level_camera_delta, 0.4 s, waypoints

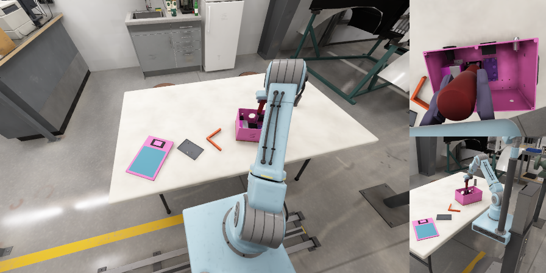R 366 576 739, 1 91 41, 100 0 -3, 34. Base. Camera 1568, 0 78 63, 100 0 0

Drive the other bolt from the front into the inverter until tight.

R500503500500500500466
